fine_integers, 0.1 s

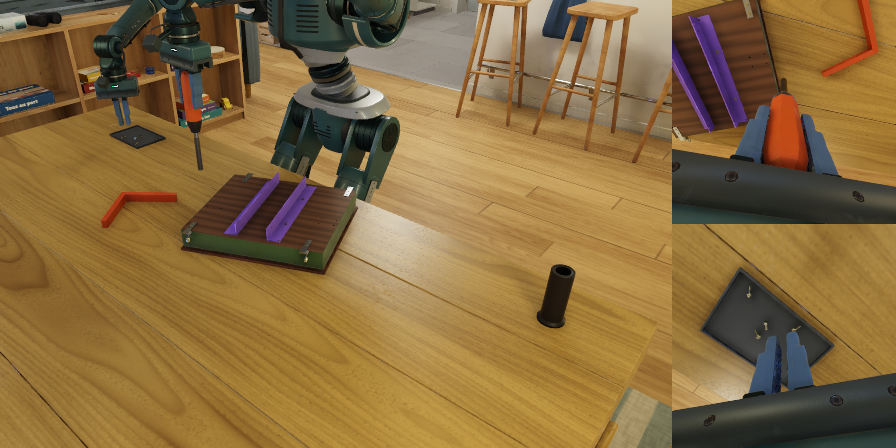R 380 -439 58, 2 6 -100, 79 -61 -2, 8. L 500 78 270, 0 0 -100, -1 -100 0, 30. Base. Camera 1159 1033 661, -65 -55 -52, -65 76 0
37986,-43900,5810,-27815,-13567,-683,806,49979,7846,26955,31379,-128,73,3047,0,0,0

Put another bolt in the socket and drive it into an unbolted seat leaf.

37591,-43465,5808,-29550,-8601,-689,903,46154,4323,28555,31231,-2999,67,100,4,11,0
